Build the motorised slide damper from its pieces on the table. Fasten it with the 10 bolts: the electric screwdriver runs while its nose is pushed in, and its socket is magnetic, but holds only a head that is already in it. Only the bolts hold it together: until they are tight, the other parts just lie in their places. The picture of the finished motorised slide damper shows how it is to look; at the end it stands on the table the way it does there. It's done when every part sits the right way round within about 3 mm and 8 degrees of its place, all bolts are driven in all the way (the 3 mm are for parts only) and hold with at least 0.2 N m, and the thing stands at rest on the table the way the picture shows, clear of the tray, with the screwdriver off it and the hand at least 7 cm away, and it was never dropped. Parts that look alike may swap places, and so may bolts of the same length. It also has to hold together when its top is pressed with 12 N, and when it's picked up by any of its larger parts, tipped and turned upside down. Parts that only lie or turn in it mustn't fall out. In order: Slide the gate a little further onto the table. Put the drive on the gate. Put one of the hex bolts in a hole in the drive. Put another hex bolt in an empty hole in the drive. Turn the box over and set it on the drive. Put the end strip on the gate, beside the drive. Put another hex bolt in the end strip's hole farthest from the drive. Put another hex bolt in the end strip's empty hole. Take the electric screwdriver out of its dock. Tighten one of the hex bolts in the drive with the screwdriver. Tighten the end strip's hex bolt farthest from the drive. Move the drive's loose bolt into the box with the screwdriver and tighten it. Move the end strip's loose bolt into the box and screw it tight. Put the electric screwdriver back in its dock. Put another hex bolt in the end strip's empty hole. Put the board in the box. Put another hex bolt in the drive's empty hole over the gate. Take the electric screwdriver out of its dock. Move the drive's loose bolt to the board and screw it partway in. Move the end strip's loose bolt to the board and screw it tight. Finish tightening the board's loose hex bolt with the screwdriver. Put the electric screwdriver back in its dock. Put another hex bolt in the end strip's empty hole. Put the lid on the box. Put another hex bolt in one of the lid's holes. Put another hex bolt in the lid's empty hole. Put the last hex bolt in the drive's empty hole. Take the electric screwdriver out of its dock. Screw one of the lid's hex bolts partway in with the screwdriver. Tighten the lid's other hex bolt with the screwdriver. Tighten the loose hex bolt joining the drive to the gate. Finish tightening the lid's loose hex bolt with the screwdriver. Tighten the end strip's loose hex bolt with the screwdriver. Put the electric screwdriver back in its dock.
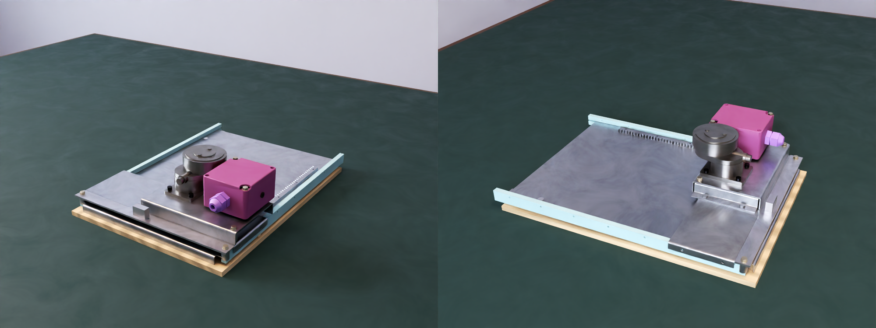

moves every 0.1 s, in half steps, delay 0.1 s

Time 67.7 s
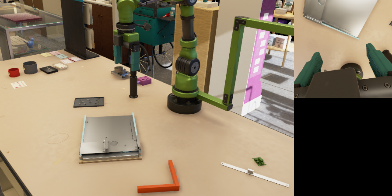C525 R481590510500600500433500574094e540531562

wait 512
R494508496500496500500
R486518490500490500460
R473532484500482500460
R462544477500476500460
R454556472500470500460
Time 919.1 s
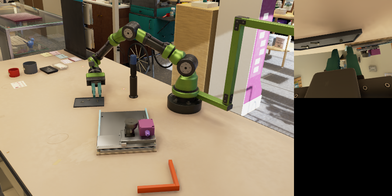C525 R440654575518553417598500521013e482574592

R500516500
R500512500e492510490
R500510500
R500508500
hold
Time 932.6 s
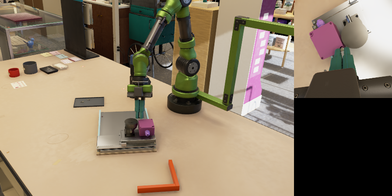C525 R495641502500593463401506513006e534532560

hold
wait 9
R500500500500500500514
R500500500500500500504
hold
hold
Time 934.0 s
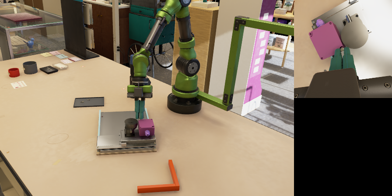C525 R495642502501593463401506513008e533532560

hold
hold
hold
hold
hold
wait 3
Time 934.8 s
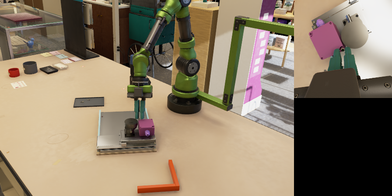C525 R495642502501593463401506513010e533532560

hold
hold
hold
hold
hold
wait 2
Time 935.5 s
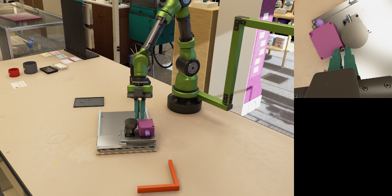C525 R495642502501593463401506513010e533532560

hold
hold
hold
hold
hold
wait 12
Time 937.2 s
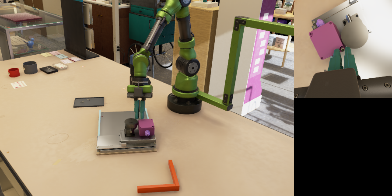C525 R495642502501593463401506513010e533532560

hold
hold
hold
hold
hold
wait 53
